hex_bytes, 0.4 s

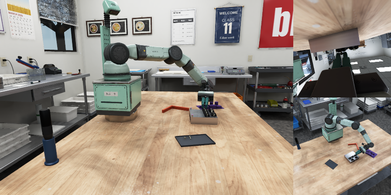R 337 302 1106, -31 36 -88, 94 0 -33, 8. Camera 372, 0 22 98, 100 2 0

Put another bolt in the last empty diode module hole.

8137F87E27FD713807FF3
